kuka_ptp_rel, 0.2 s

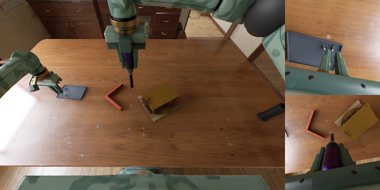R joints 116 3 -94 79 -109 109 -139, 487 47 271, 0 0 -100, -1 -100 0, 34. L joints 59 54 -48 69 100 -106 -144, 539 471 38, 0 0 -100, 8 100 0, 13. Torso joints 271. Base. Head 0 55. Camera 166 0 535, 57 0 -82, 0 -100 0

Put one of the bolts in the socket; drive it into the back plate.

R: GRIP(0.0)
L: PTP_REL {A1 -0.05, A2 -0.01, A3 0.01, A4 -0.04, A5 -0.02, A6 0.03, A7 -0.30}
